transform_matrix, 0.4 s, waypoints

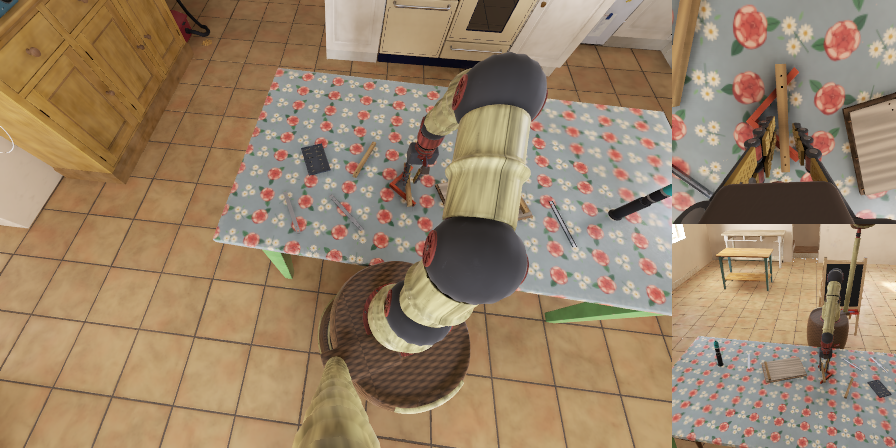R 484 -286 827, 0 0 -100, -35 -94 0, 28. Base. Camera 33 169 1683, 38 -13 -91, -31 -95 0
matrix: 0.935 -0.354 0.003 0.484 -0.354 -0.935 -0.001 -0.286 0.003 0.000 -1.000 0.827; gripper: 0.028
base: 0.000 0.000 0.000

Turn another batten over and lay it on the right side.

matrix: 0.935 -0.354 0.006 0.485 -0.354 -0.935 -0.003 -0.285 0.007 0.000 -1.000 0.803
